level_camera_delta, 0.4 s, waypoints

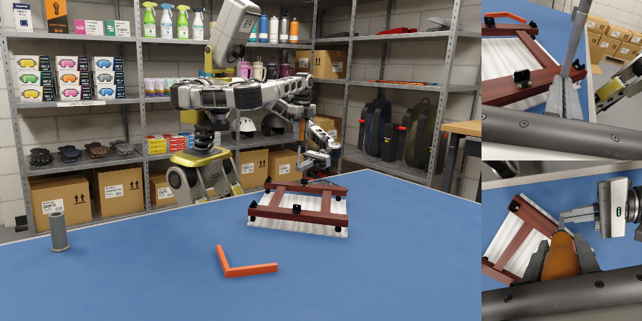R 234 275 1372, 0 100 1, 79 -1 61, 35. L 241 406 1381, -78 22 -59, -61 0 79, 2. Base. Camera 507, 0 26 96, 100 -1 0

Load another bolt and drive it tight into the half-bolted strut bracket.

R499497501500500500466 L500499500499500501498
